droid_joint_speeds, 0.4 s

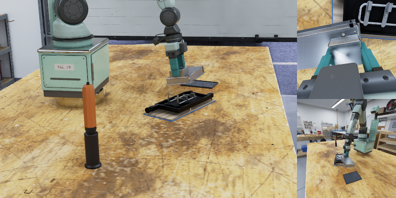R joints -30 41 -13 125 24 8 11, 398 86 113, 16 -4 -99, -23 -97 0, 59. Camera 637 -1728 570, -19 94 -30, 98 19 -2

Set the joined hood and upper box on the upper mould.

[0.54, -0.06, -0.05, -0.05, -0.09, 0.29, -0.18, 0.47]
